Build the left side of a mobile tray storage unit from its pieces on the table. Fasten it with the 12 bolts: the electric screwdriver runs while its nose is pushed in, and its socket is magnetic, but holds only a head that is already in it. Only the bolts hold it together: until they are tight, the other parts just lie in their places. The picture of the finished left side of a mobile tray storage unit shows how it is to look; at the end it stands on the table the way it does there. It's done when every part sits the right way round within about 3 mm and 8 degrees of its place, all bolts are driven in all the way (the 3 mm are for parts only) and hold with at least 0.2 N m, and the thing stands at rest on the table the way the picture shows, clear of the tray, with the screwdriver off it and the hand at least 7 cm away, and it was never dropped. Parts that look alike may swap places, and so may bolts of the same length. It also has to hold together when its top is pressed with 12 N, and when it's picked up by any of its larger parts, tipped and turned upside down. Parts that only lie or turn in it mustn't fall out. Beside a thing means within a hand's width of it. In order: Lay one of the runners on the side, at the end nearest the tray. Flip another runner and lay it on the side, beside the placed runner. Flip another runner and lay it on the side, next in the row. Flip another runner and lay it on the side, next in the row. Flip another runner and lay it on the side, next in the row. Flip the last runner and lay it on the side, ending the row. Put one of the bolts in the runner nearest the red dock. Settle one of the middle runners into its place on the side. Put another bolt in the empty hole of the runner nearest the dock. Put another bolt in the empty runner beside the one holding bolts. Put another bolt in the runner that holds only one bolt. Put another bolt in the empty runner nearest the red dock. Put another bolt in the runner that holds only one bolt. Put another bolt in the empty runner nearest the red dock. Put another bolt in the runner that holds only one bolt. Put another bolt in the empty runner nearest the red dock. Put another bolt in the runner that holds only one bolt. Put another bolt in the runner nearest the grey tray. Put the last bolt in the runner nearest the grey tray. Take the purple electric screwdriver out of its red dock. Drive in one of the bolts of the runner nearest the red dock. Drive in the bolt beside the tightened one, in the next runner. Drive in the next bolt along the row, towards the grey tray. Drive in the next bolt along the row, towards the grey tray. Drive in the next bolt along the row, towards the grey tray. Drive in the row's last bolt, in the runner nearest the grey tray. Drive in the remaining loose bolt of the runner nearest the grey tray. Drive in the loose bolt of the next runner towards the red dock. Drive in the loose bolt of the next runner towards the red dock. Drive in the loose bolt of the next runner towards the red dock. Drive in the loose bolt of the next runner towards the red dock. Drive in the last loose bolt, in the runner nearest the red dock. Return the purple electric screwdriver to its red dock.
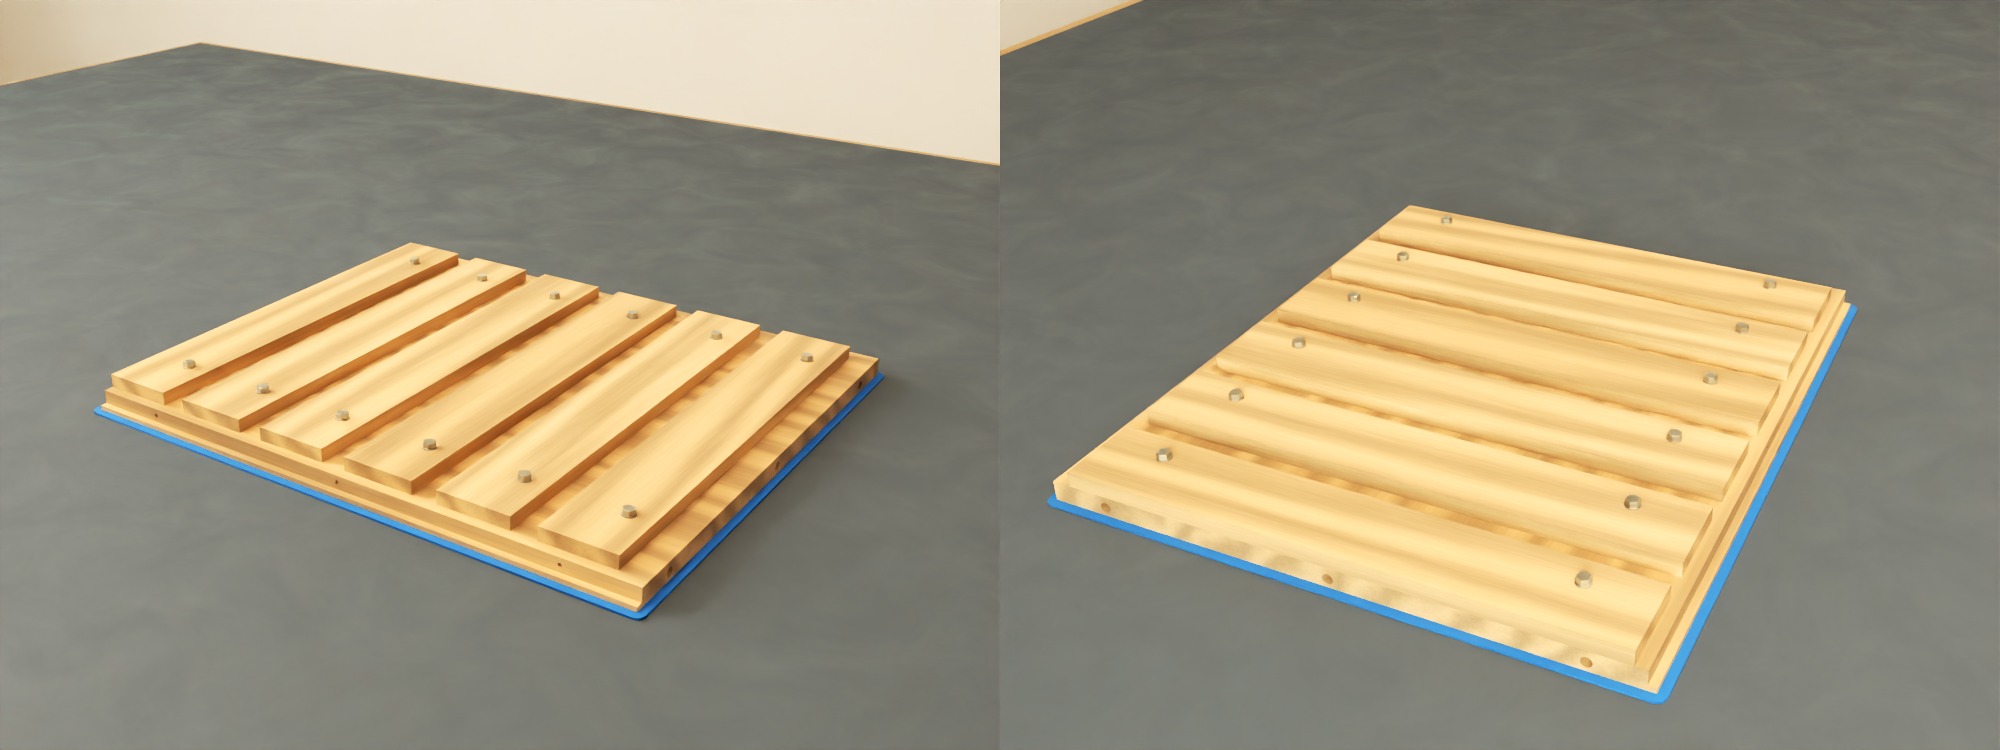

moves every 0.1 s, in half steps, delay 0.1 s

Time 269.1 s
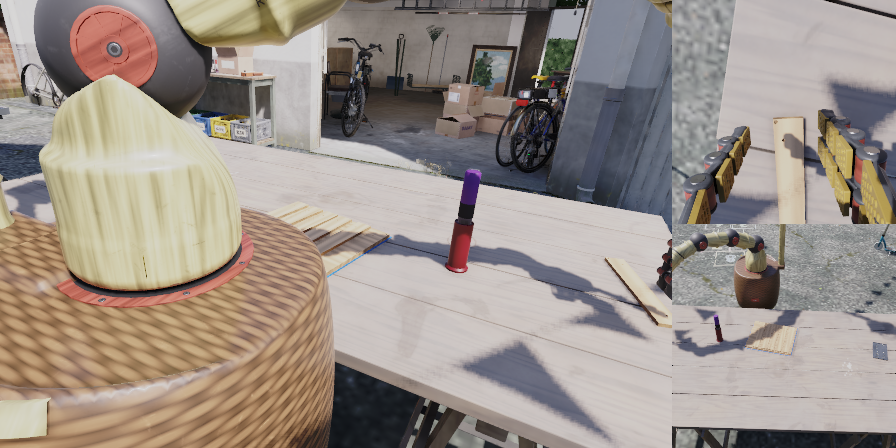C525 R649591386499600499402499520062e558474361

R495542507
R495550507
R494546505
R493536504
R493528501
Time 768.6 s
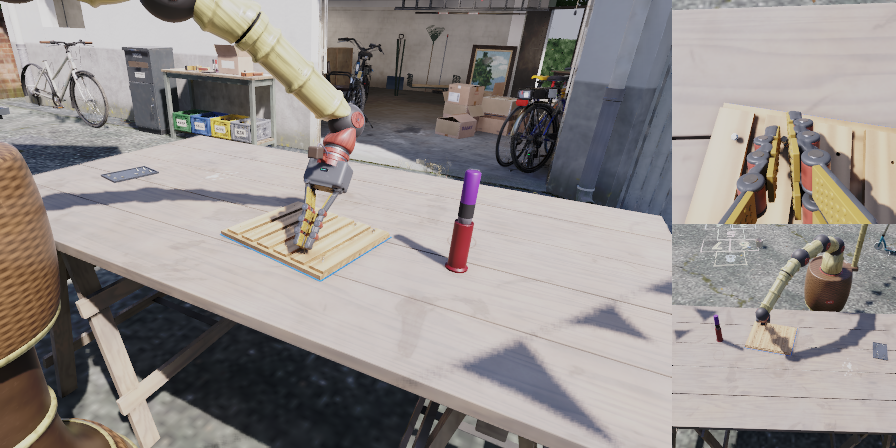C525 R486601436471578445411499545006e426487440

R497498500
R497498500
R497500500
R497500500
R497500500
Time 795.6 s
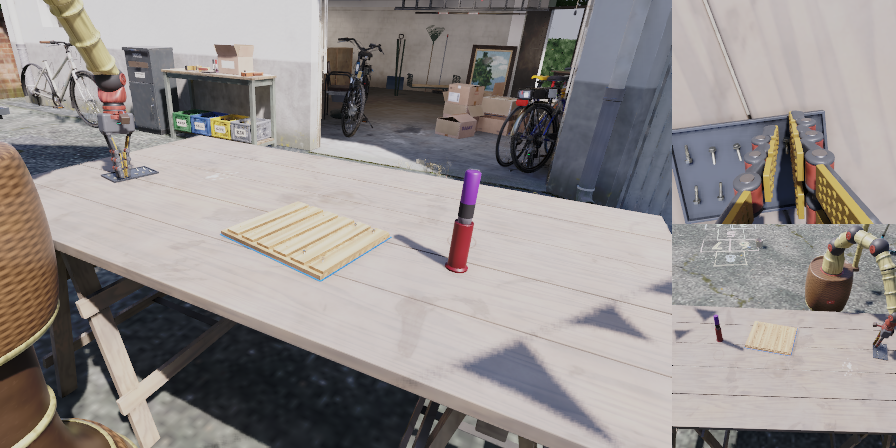C525 R332607558504599486431493428010e328462494

R502500499
hold
hold
hold
hold
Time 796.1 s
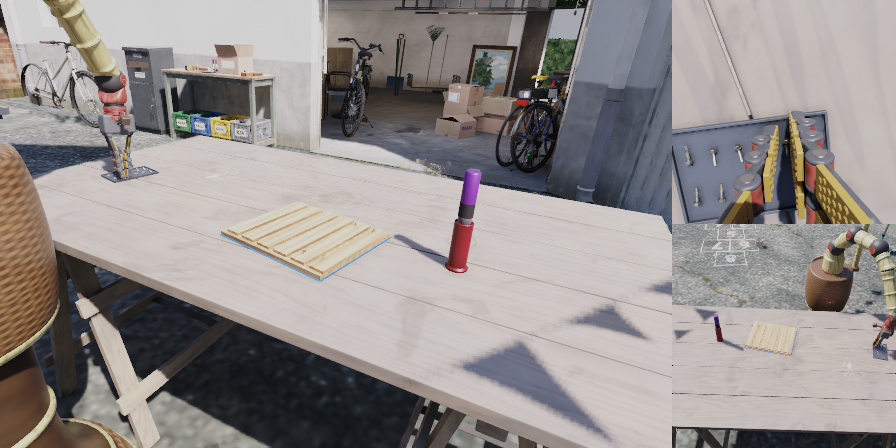C525 R332608559504599486431493428010e328463495

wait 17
R500498497500500500497
hold
hold
hold
hold
hold
R500496497
R500486497
R499478498499502498500
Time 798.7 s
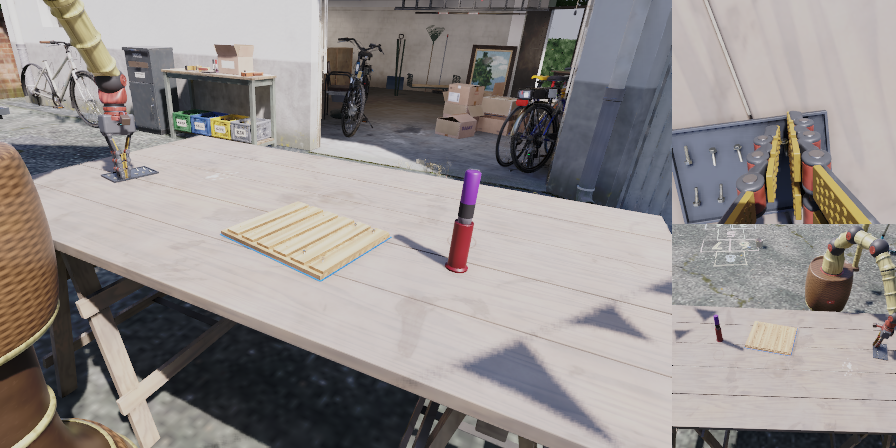C525 R332608559504599486431493428007e328463495

R489474506495502491500
R477480516489502483500
R466488525484504477500
R463492530481504474500
R461494532480504472500
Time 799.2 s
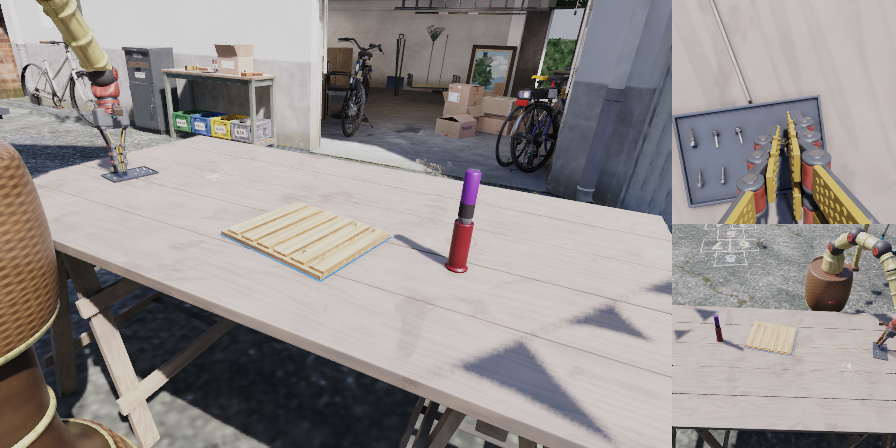C525 R329604561512597480430494429007e322467497

R460494533480504472500
R463494528480504475500
R469496523482502478500
R482504512487502485500
R491510502495500491500
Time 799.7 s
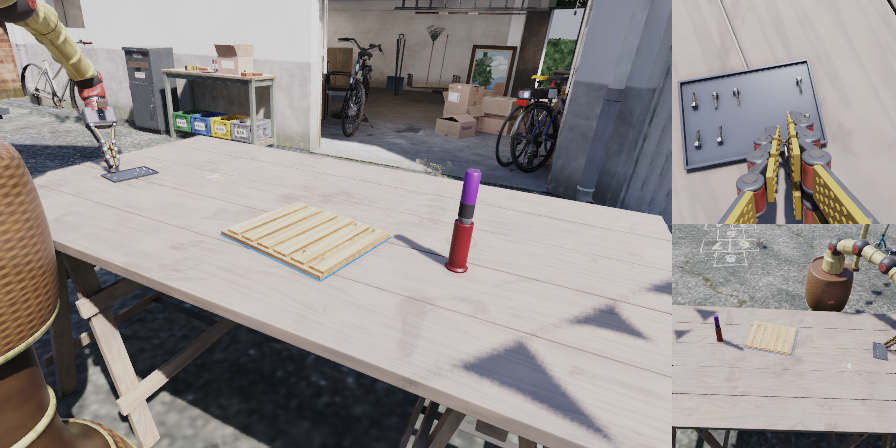C525 R318603571534586461426498433007e309492506

R499506496499500496500
hold
hold
hold
hold
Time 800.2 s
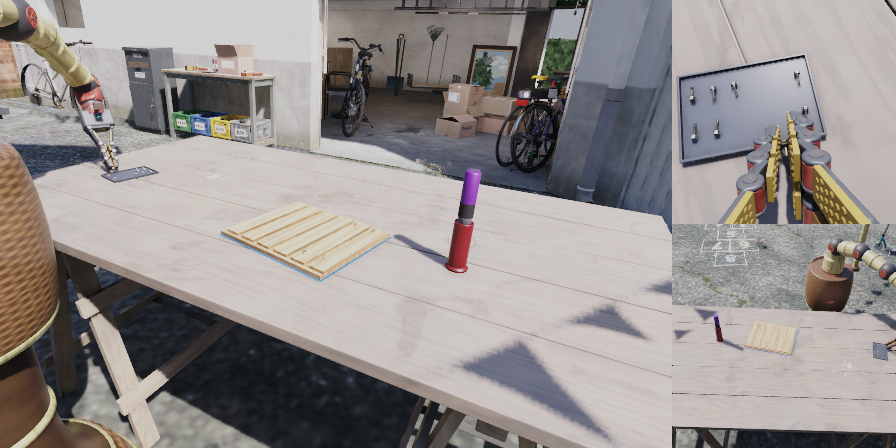C525 R316605572537583458426500433007e307499507

hold
hold
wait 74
R502498496
R502502496
R502504496
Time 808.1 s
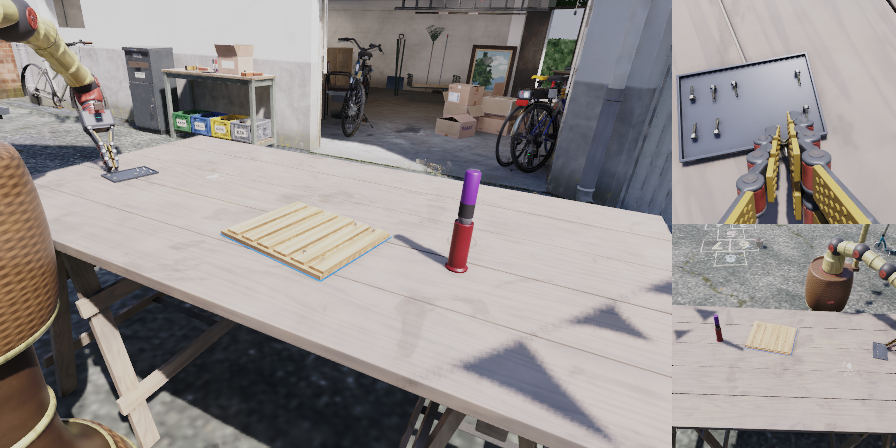C525 R316605572537583458426500433007e307499507

R502502493
R501500494
R502500496
hold
R502498496
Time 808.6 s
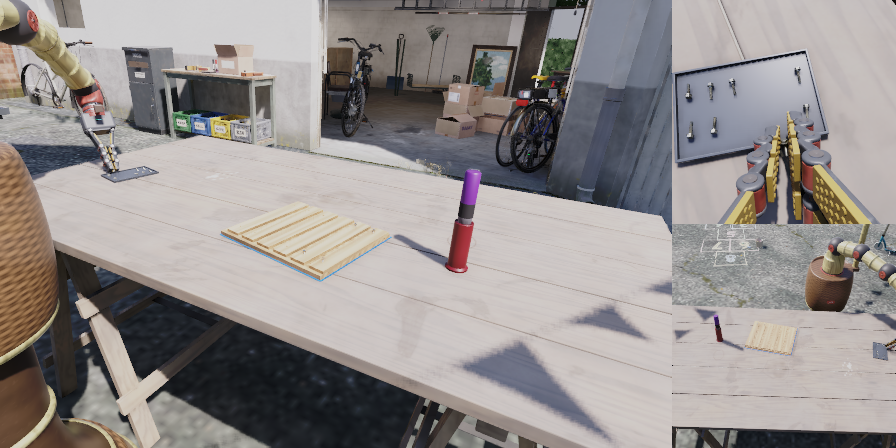C525 R317607572537583458426500433007e307501507

hold
hold
hold
R502498496
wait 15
R502498496500500500505
hold
hold
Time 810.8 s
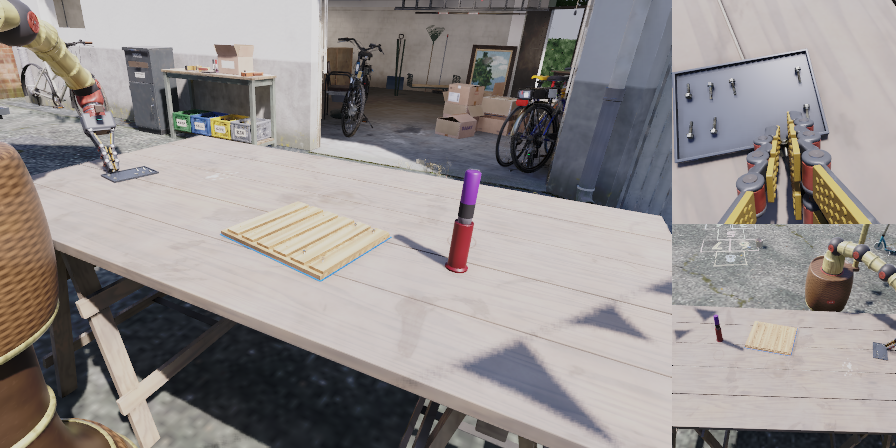C525 R317607572537583458426499433007e308502507

hold
R501498494
R501492494
R501486494503500503500
R503486495510496510500
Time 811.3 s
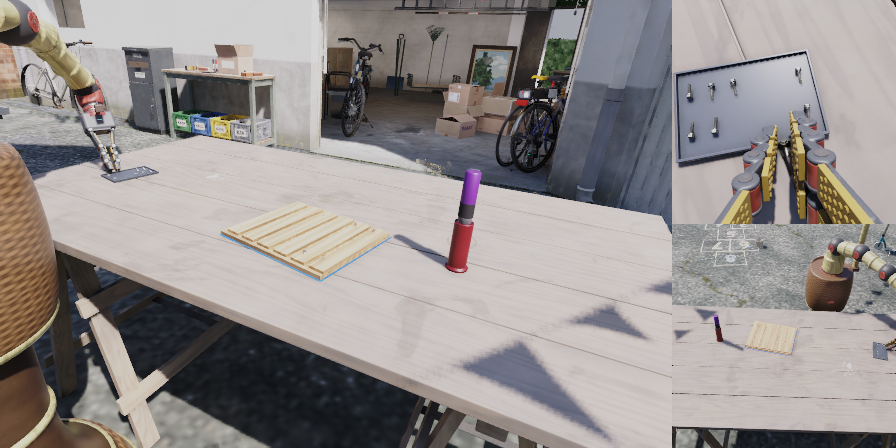C525 R317607572537583458426499433012e308501507

R505488493520492518500
R504490492527490527500
R504492492532488533500
R506494492533488535500
R506496492532488536500
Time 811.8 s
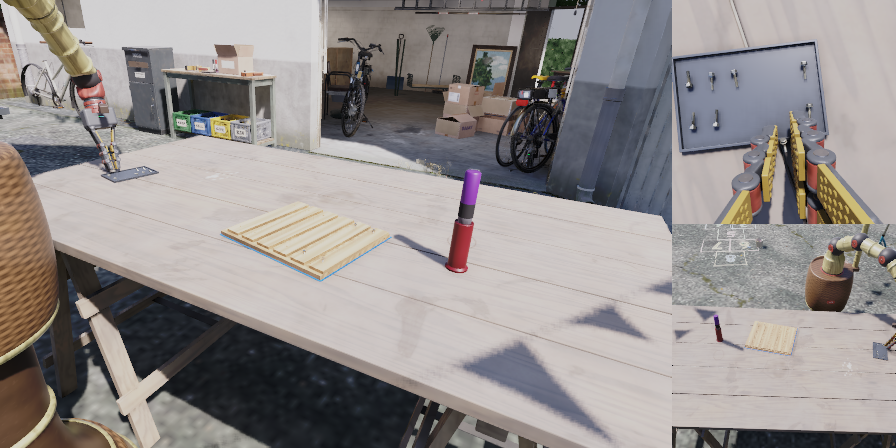C525 R318605570521596480432500427012e313477501

R505496493530488537500
R506496495528488537500
R506498495523490531500
R506498498519492523500
R503498497511494514500
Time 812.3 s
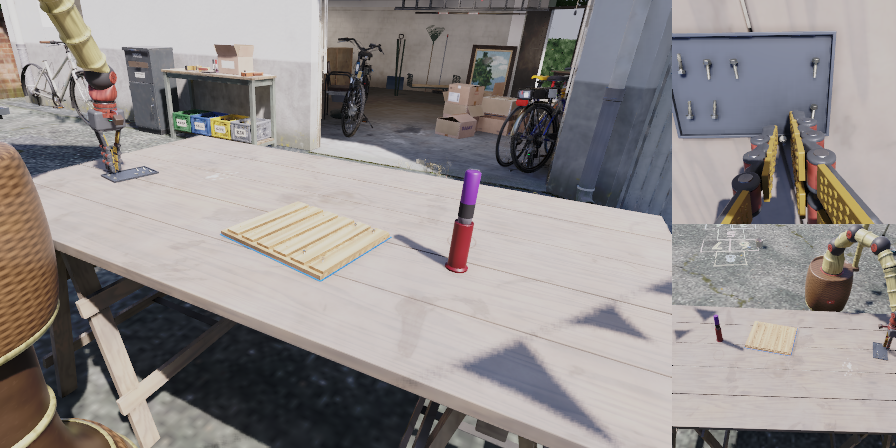C525 R319606569492600505440500420012e325461493

hold
hold
hold
hold
hold
hold
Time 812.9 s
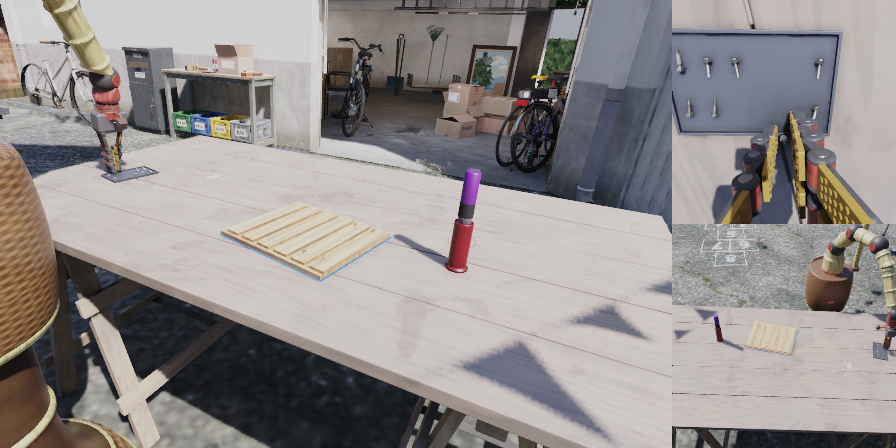C525 R319606569488599508441500419012e327460492

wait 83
R500496497500498500500
R500498500501488502500
R501500502501482502500
R503502500
R502502499
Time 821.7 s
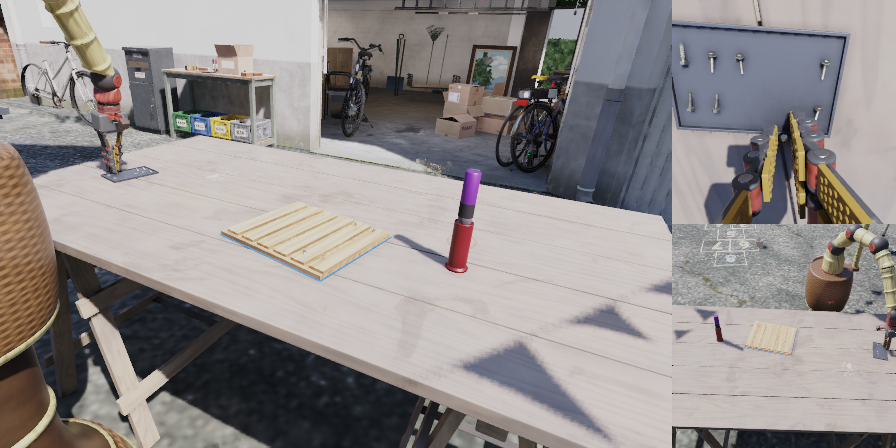C525 R319606570487599508447500415012e328461492

R500502497
R502500496
R502500496
R502500496
hold
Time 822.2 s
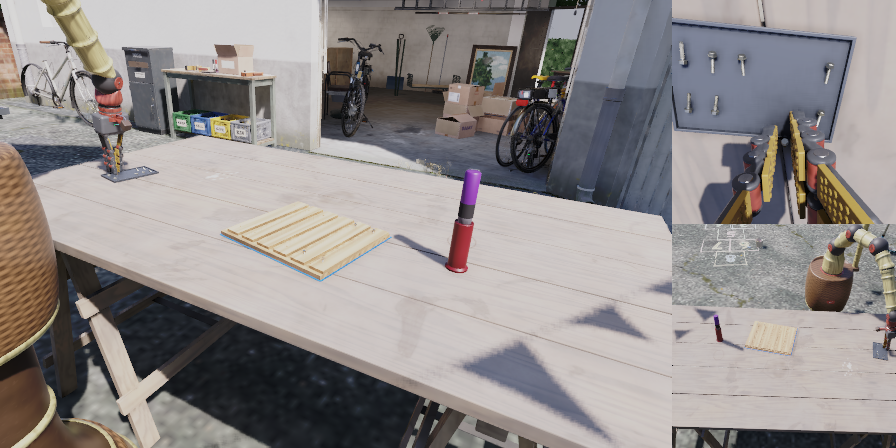C525 R320608570487599507448500414012e328462493

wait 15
R500500497500500500503
R500500497500500500497
hold
hold
hold
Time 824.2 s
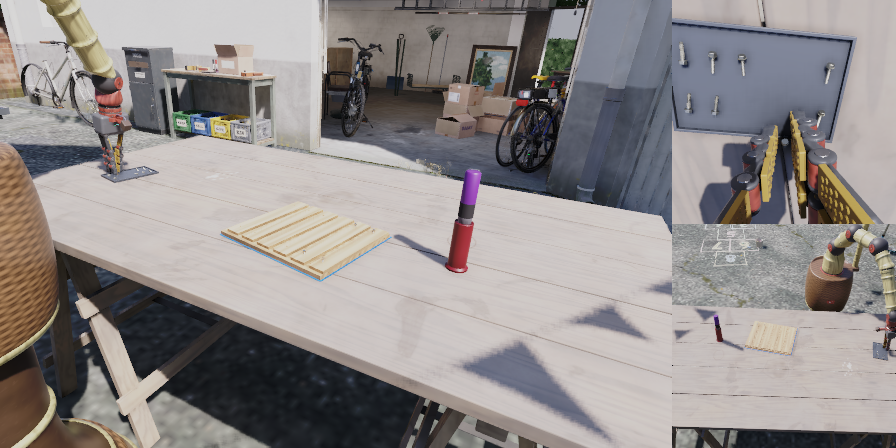C525 R320608570487599508448500414013e328462493

hold
hold
hold
R502498496500500500493
hold
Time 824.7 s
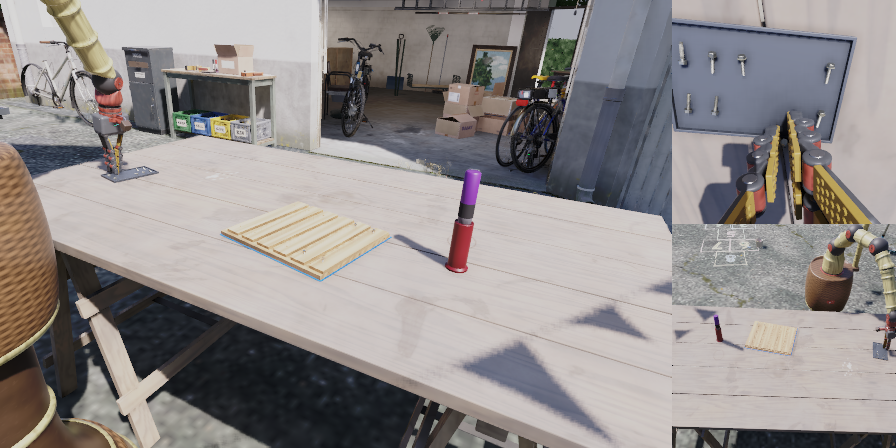C525 R320608570487599507448500414007e328462493

hold
hold
R499498496
hold
hold
hold
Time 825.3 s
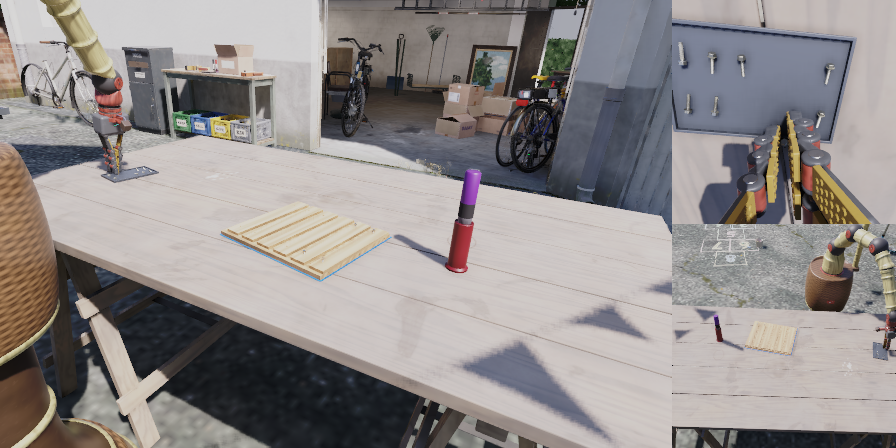C525 R320608570487599508448500414006e328462493

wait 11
R500494497
R502480496
R508464494
R521448488
R539444478
R558440470
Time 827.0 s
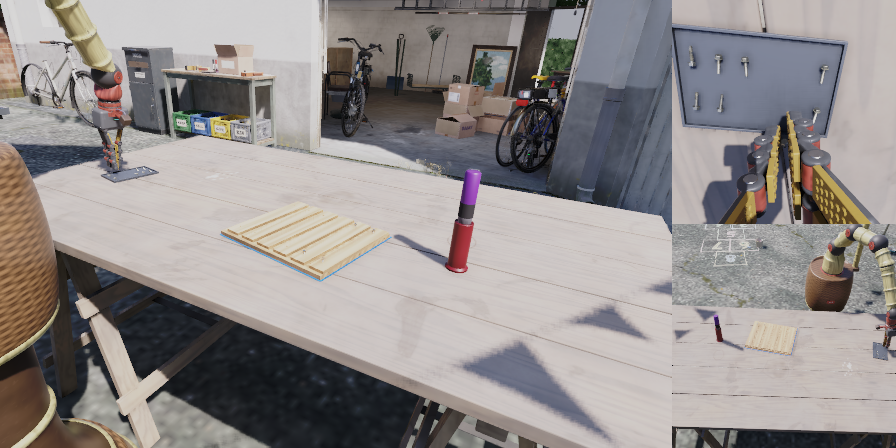C525 R321604569487599507448500414006e329457490

R575448462496502498500
R587466455492504494500
R593482450491504489500
R593490452491506486500
R591492454490506488500
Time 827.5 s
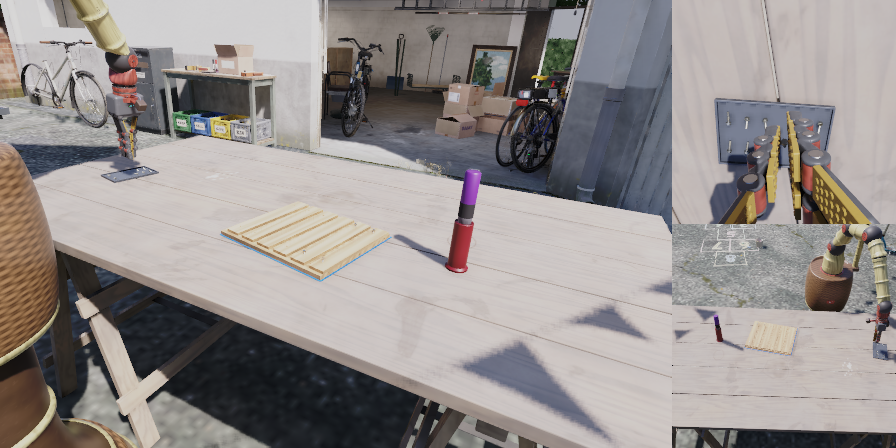C525 R339592560490599505447499415006e338447483

R591494457490506488500
R594494457489506486500
R597498457489506486500
R599500457490506488500
R601500456490508488500
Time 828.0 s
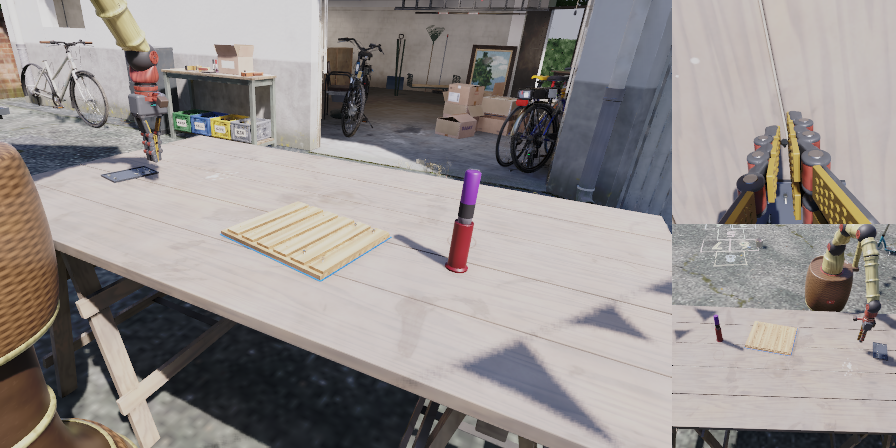C525 R366590548501600496442498419006e348444480

R599498457490508488500
R598498456489506486500
R597496454489506486500
R596496453490506488500
R596496453490506488500
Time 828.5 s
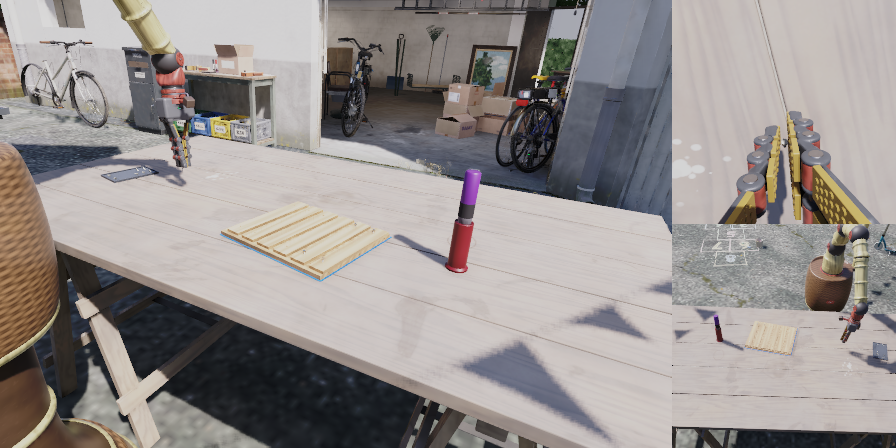C525 R392591537510599487437496423006e358446478

R596498453487506487500
R594500454487508487500
R595498456490508488500
R594498454490506488500
R596494453490506488500
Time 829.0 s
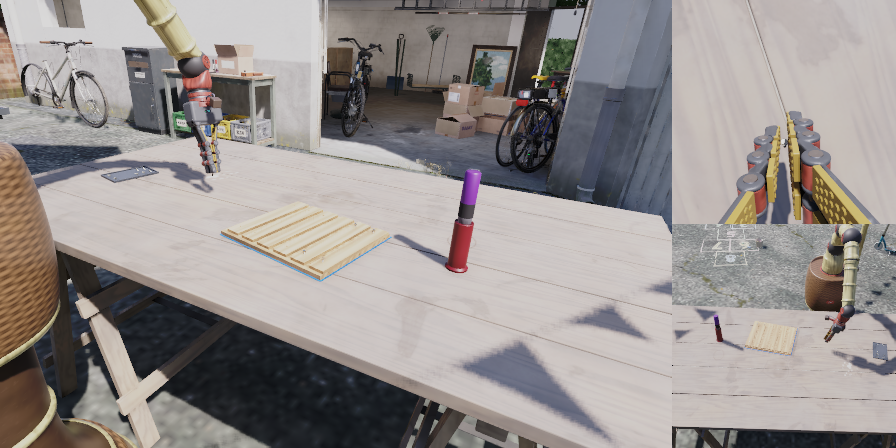C525 R416591525518595476431495428006e369449476

R594496454488506489500
R590494455488506489500
R590494458487506487500
R592496458487508487500
R596498460488508489500
